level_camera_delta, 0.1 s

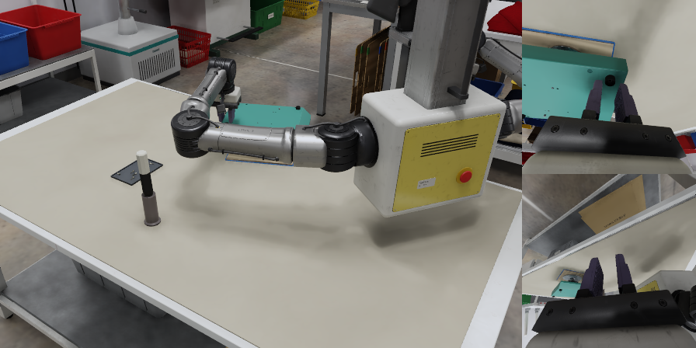R 635 677 1589, -27 94 -21, 61 0 -80, 23. L -118 740 1528, 3 99 13, -97 0 22, 23. Base. Camera 899, 0 53 85, 100 1 0

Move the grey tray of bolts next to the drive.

R500500500 L486477497500496499540 B500500500
